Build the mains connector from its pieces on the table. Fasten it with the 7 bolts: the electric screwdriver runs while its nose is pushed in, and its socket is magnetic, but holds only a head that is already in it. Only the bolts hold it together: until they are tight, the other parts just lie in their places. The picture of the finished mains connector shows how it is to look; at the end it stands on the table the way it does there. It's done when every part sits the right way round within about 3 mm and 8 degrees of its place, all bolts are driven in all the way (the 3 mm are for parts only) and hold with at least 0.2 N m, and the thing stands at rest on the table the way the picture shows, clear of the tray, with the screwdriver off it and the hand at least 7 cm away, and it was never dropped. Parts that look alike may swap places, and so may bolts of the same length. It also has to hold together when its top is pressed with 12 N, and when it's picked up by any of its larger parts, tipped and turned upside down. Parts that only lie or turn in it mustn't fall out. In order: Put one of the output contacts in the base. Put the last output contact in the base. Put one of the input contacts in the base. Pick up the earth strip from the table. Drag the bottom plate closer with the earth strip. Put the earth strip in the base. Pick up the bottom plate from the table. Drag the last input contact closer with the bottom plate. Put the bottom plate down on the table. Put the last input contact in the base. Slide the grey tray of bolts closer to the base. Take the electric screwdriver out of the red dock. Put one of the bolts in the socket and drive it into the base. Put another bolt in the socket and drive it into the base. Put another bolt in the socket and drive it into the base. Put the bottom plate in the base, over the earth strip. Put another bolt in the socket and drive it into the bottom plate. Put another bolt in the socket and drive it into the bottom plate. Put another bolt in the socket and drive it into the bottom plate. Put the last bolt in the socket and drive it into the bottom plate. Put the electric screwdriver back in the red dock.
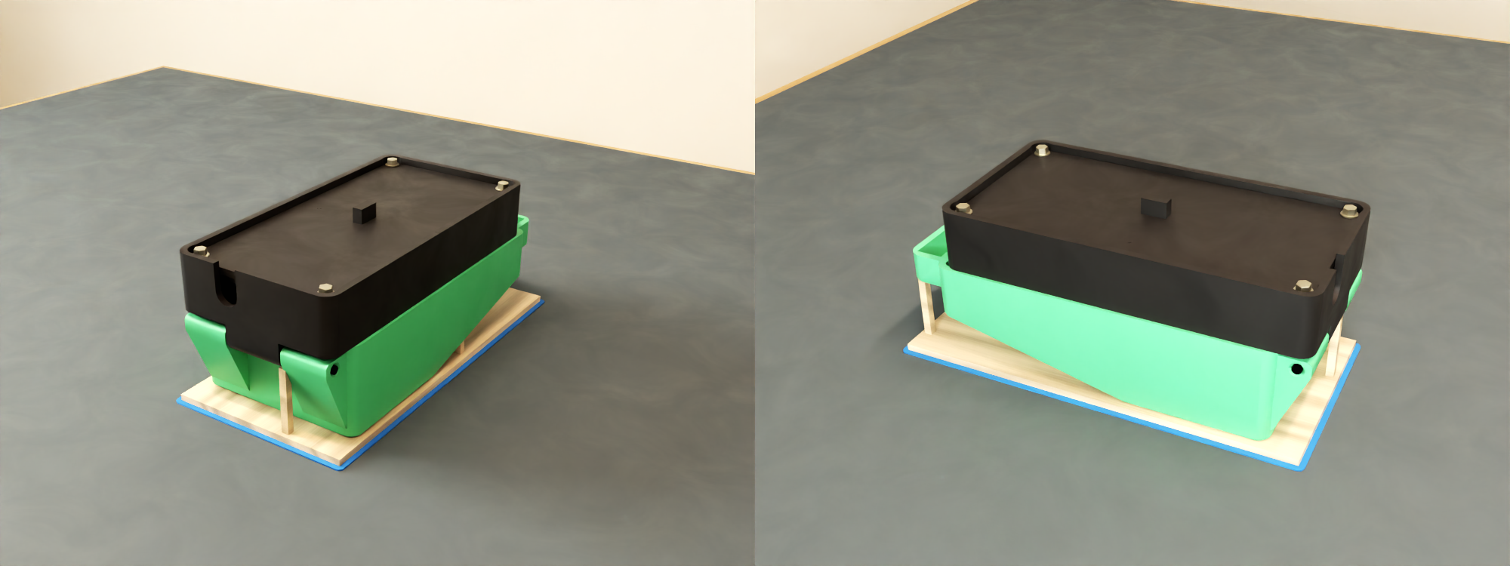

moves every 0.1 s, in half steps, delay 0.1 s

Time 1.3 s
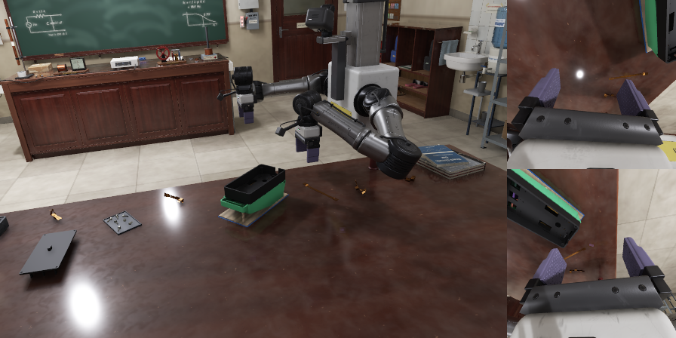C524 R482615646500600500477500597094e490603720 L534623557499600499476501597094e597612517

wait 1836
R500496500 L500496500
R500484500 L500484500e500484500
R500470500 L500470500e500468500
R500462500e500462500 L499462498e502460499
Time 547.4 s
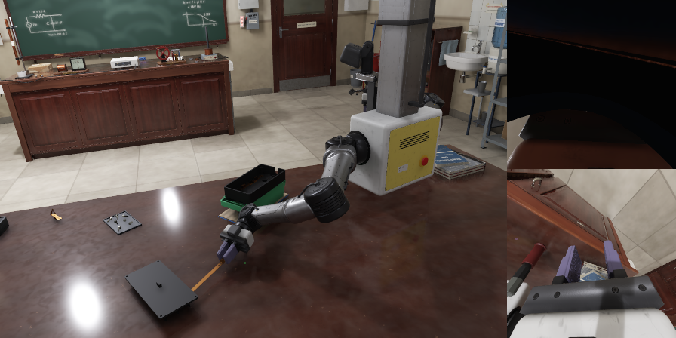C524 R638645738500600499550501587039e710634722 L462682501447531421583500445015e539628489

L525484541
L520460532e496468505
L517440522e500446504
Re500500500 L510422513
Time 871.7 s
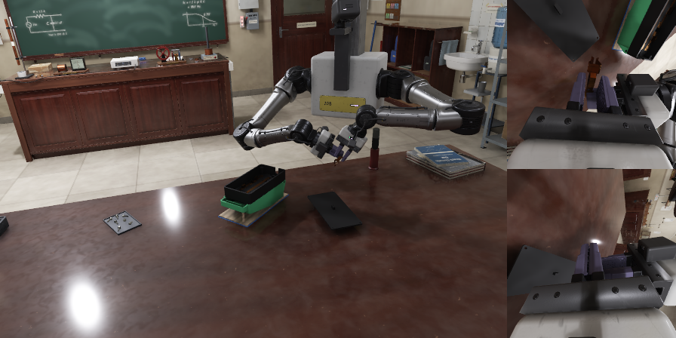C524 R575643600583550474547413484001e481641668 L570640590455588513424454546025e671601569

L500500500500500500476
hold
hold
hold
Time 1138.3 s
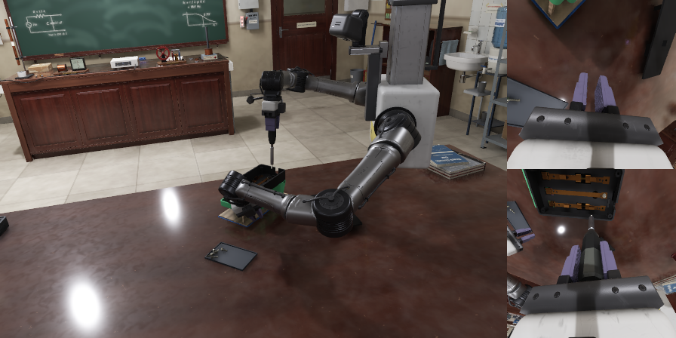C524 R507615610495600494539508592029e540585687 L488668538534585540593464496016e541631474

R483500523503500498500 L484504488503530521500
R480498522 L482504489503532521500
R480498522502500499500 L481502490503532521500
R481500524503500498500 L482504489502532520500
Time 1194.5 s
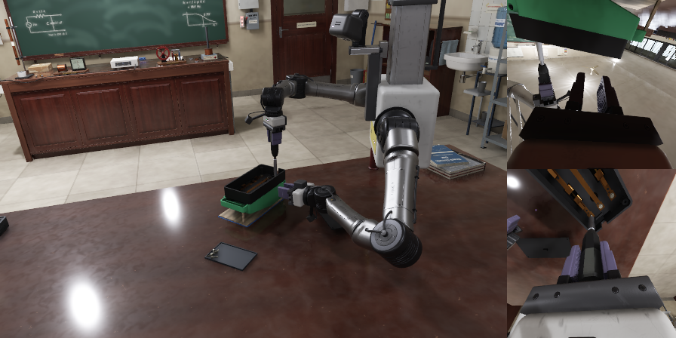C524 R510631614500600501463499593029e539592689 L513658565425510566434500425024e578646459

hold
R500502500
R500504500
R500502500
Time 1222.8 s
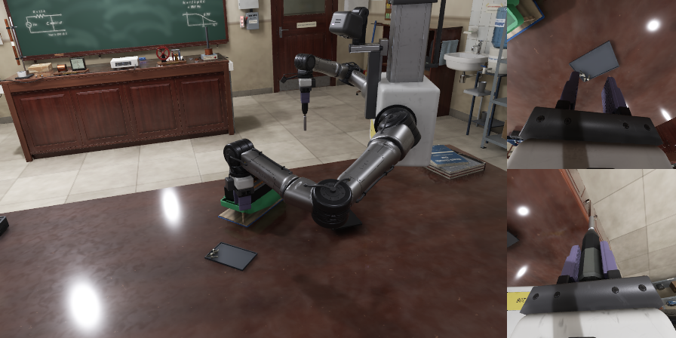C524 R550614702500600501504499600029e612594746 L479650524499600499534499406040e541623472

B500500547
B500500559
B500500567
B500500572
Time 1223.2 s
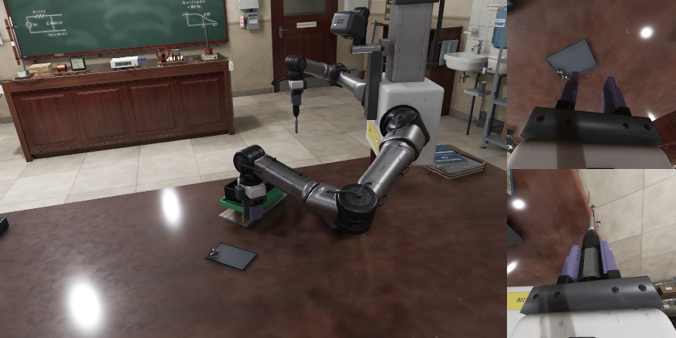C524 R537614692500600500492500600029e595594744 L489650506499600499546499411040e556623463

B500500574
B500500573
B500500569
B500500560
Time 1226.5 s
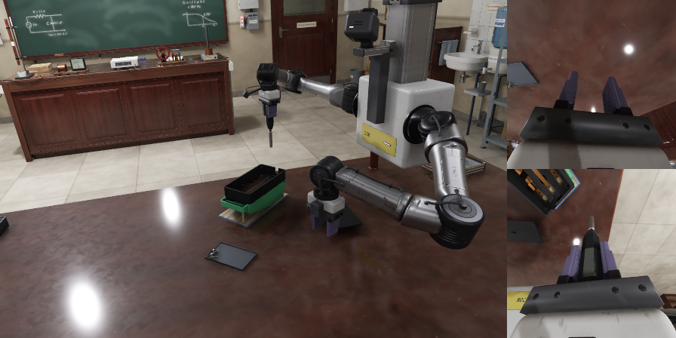C524 R507614652500600500455500590029e541594722 L540654494498600499562501422043e606626449

L528512603503516501506
L527510602502518499500e453510522
L528512603502518499500e445504524
L526512604503518501500e439500530
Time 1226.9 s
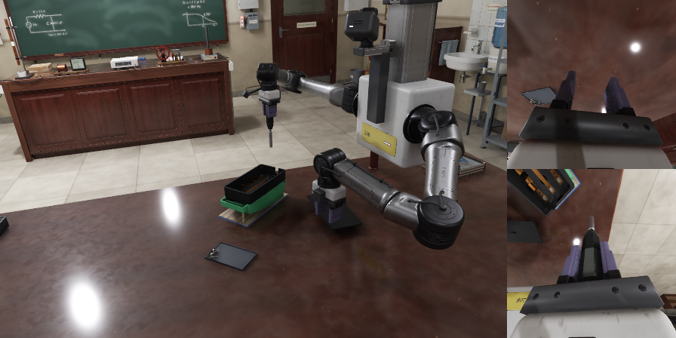C524 R507614652500600500456499590029e541594722 L546657517498600501552502414049e596627453

L528512603503516501503e434506537
L530512602502516499500e429504545
L530512602502518499500e424494549
L528512603501518502500
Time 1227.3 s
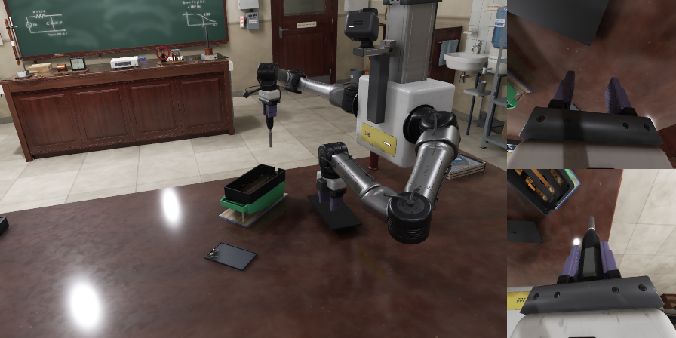C524 R507614652500600500456499590029e541594722 L552659539498600502540503409052e581627462

L528514603501516502504e422512569
L530514602502516499500
L527514597502516499500e429506581
L524520583502514499500
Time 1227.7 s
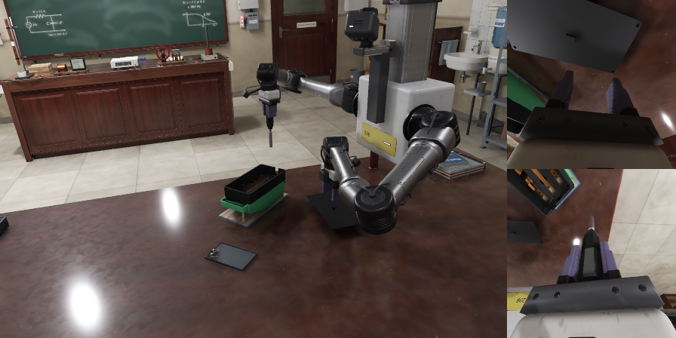C524 R507614652500600501456499590029e541594722 L557662558498600503530504405056e568630474

L517528564501512502500e464514559
L511532540
L505530518502502499500
L502520503
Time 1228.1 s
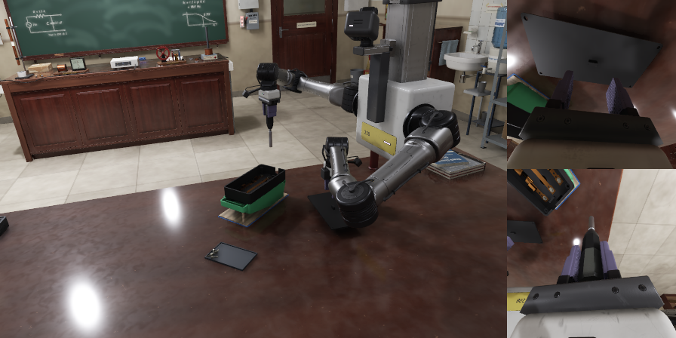C524 R507614653500600500456499590029e541593722 L561669570498600504524504403056e560634487

hold
hold
hold
hold
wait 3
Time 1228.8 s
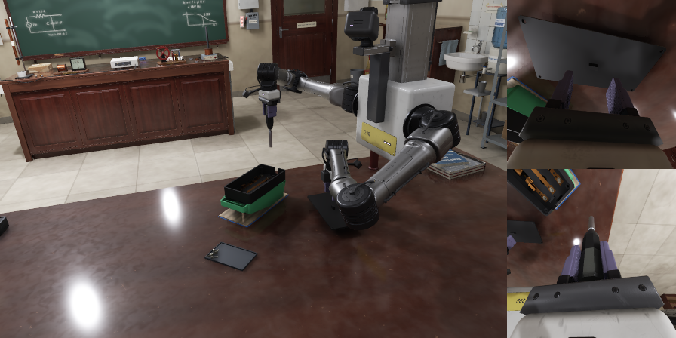C524 R507614652500600500456500590029e541593722 L561669570498600504524505403056e560634487

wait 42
L500500500500500500494
L500508500
L502520499500500500482
L501534497499500498500
L501544497499500498482
L502546499
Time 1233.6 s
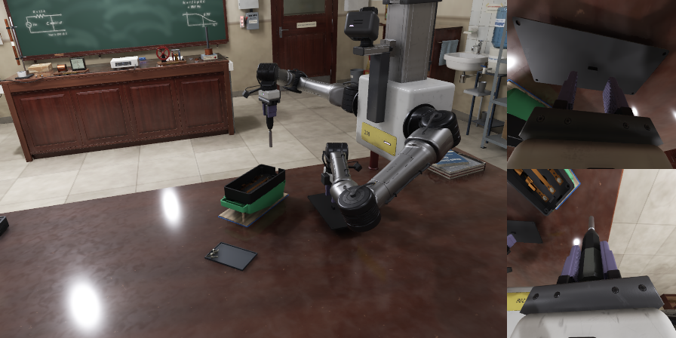C524 R507614652500600500456500590029e541593722 L561675570498600504524504403035e562637486

L500540500
L500530500
L500518500
hold
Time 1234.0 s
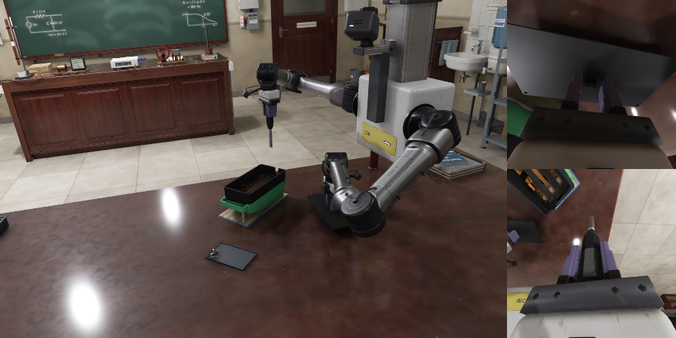C524 R507614652500600500456500590029e541593722 L561682570499600503524504403031e564640486

L498502501
L498500501500500500469
hold
hold
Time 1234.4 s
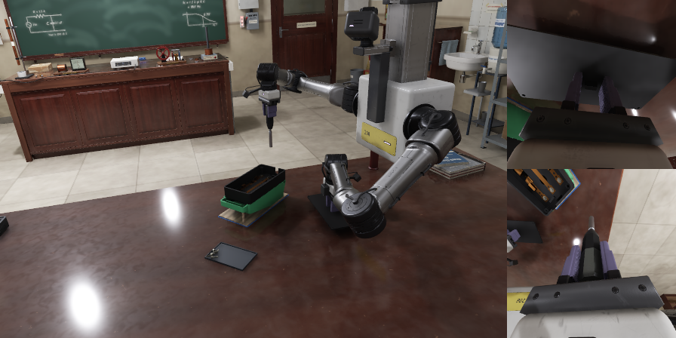C524 R507614652500600500456500590029e541593722 L561683570499600503524504403026e565641486

hold
hold
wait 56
L500496500
L500488500
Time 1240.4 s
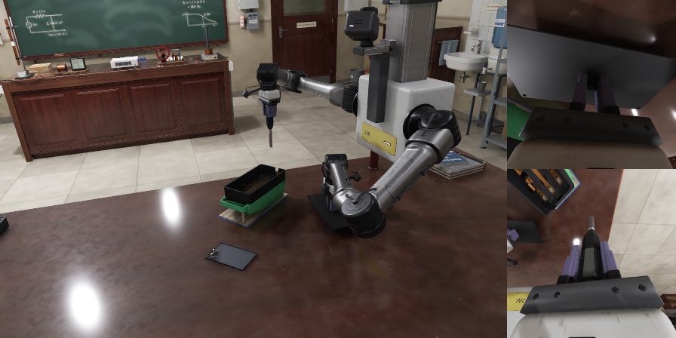C524 R507614652500600500456500590029e541593722 L561683570499600503524504403017e564641486

L500474500
L500462500
L500454500
L500450500
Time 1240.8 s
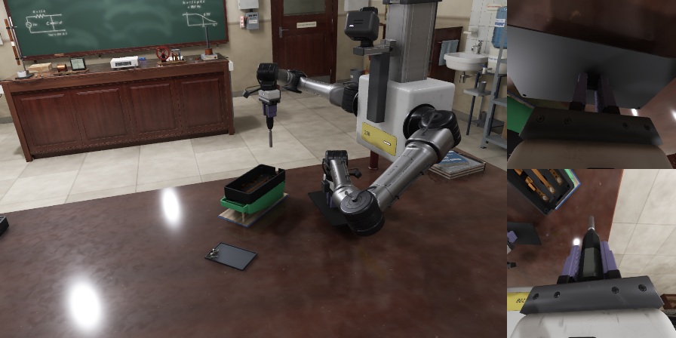C524 R507614652500600500456500590029e541593722 L561677570499600504524504403017e562637486

L500454500
L497464499
L498480501
L500492500
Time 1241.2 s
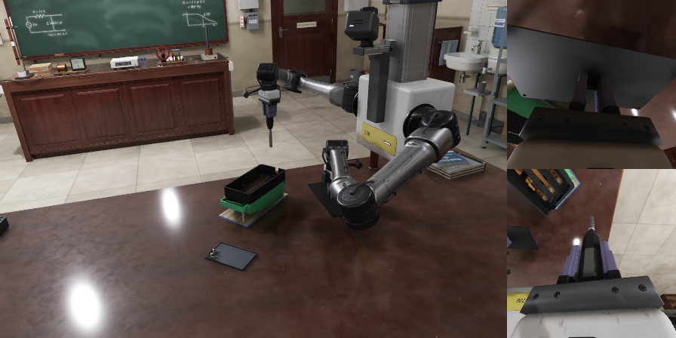C524 R507614652500600500456500590029e541593722 L561669570499600504524504403017e560634487

hold
hold
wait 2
B500500495
B500500482
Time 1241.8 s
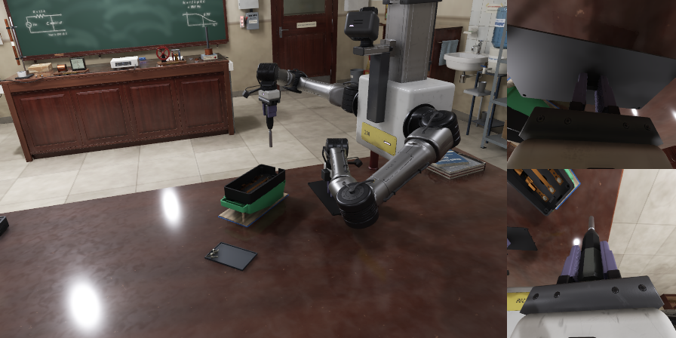C524 R507614652500600500456500590029e541593722 L561668570499600504524504403017e560633487

B500500464
B500500448
B500500439
B500500438
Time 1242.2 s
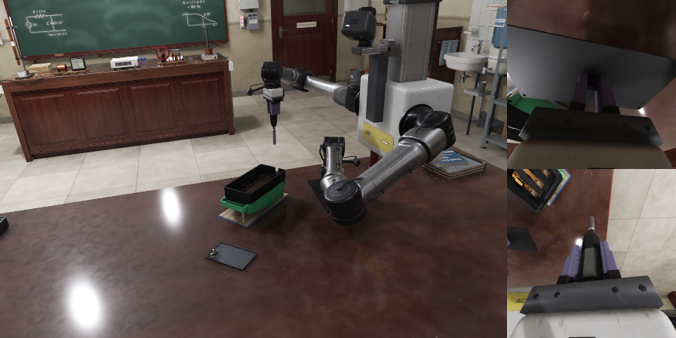C524 R513614663500600500464499593029e554593729 L559668575499600504514504401017e550633493

B500500445
B500500459
B500500478
hold
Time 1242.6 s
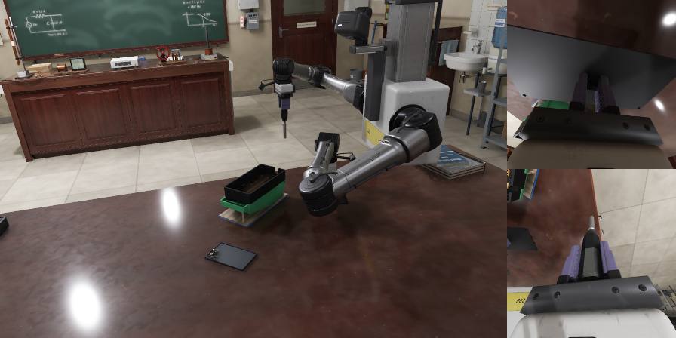C524 R526614680500600500480500598029e576593739 L557668587500600504498504400017e535633506

hold
hold
hold
hold
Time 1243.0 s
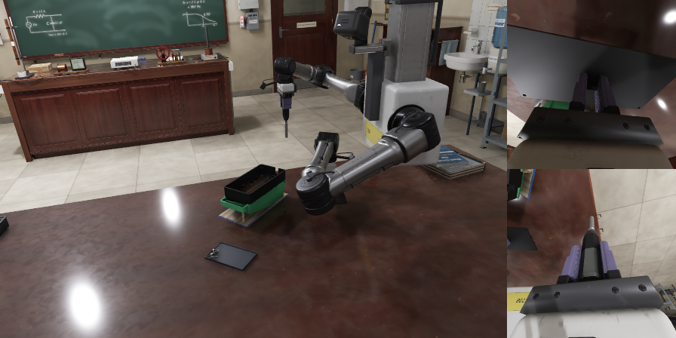C524 R527614681500600500481500598029e578593739 L557668587500600504497504400017e534633507

hold
hold
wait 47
L498498501
L494492501500494500500
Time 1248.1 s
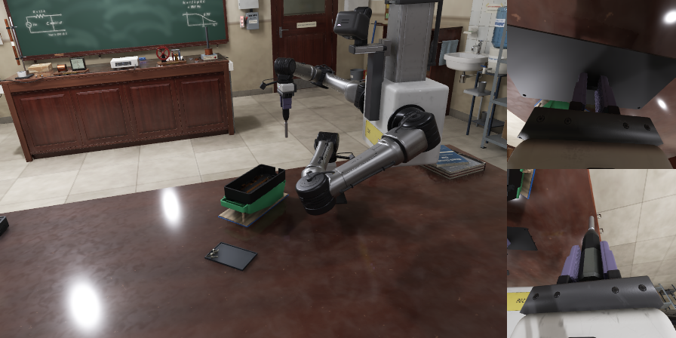C524 R527614681500600500481500598029e578593739 L557668587500600504497504400017e534633507

L488484502500488500500
L480472505500478500500
L472464507500470500500e486464503
L466456510500466500500e480444505
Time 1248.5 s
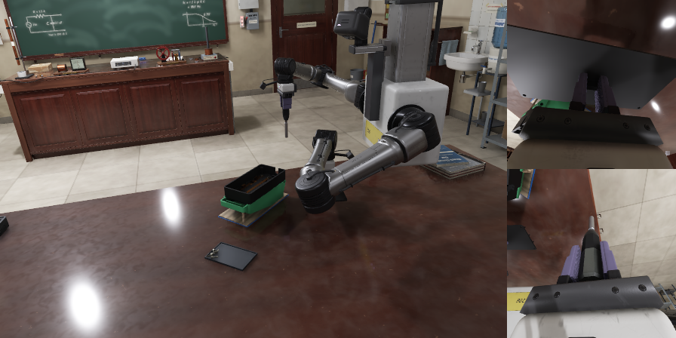C524 R527614681500600500481500598029e578593739 L555665587499600504506504400017e534631507

L464454509500464500500
L464452509499462498500
L465454508499462498500
L465456508500462500500e488444502
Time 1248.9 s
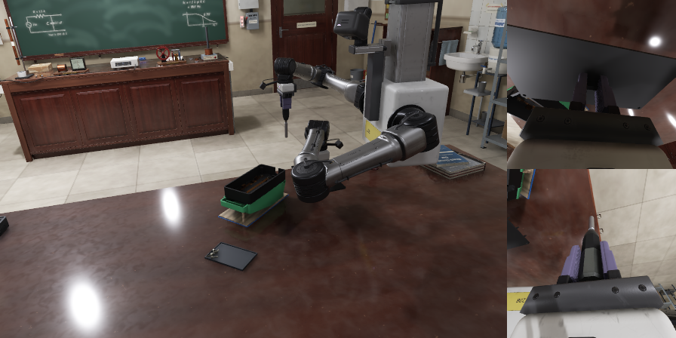C524 R527614681500600500481500598029e578594739 L546654589499600503536503407017e530621509

L464458509500462500500e487436501
L463466507498464501500
L464478506500464500500
L465490508500462500500
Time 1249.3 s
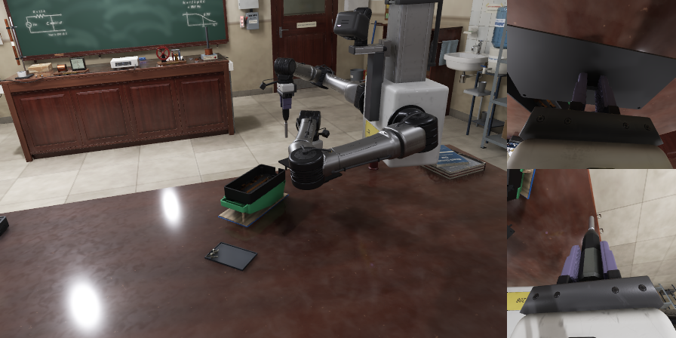C524 R527614681500600500481500598029e578594739 L539647591498600503560503420017e528612509

L464496509500462500500
L462498510500462500500
L464498509500462500500
L464498509500464500500
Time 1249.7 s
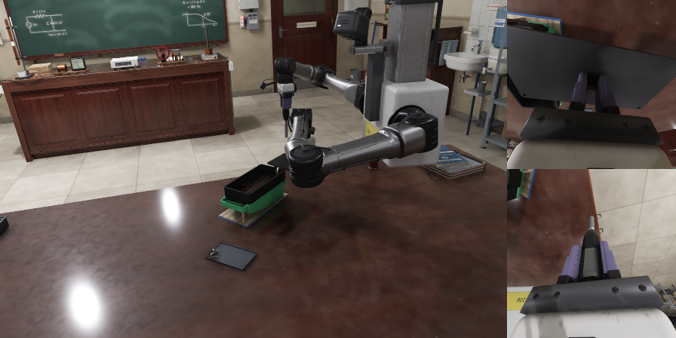C524 R527614681500600500481499598029e578594739 L531646593498600503580503440017e527612511

L464498509500464500500
L464498509500462500500
L465498508500462500500
L465498508500464500500
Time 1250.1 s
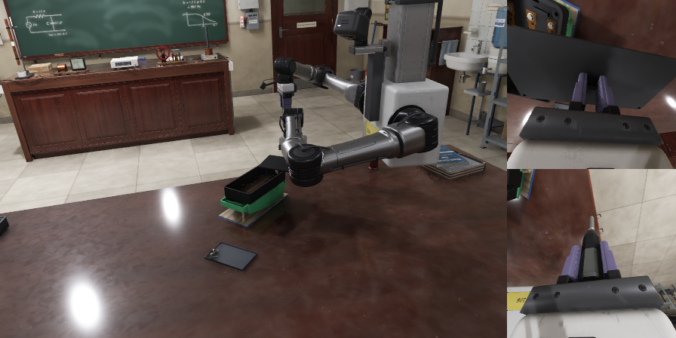C524 R527614681500600500481499598029e578594739 L524646594498600502592503462017e527612512

L465500508497462499500
L464500509497462499500
L464498509500464500500
L464498509500464500500
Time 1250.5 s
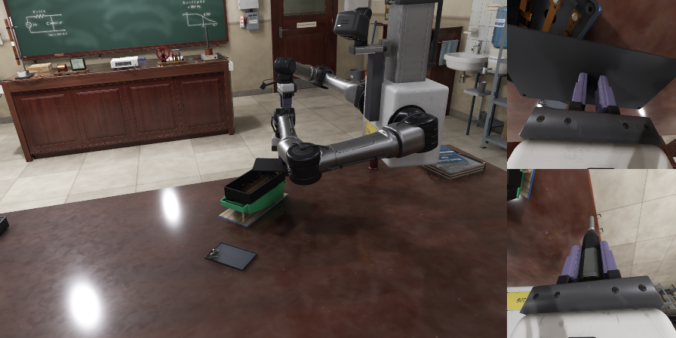C524 R527614681500600501481499598029e578594739 L517646596498600501599502489017e526611515

L464500506500462500500
L465500508500462500500
L465498508500462500500
L464498509500462500500
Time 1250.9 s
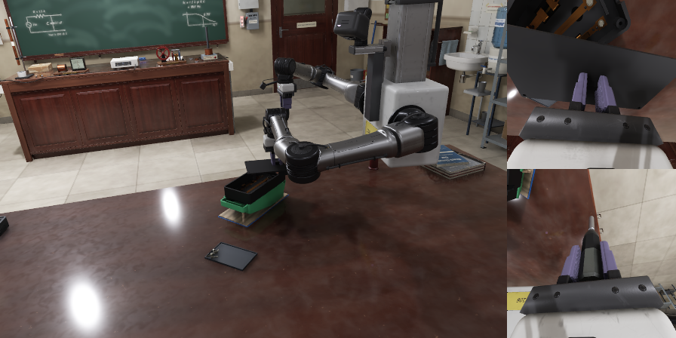C524 R527614681500600500481499598029e578594739 L510646597498600501599501517017e526612518

L464498509500462500500
L464500509500464500500
L464500509498464501500
L464500509498462501500e496490518
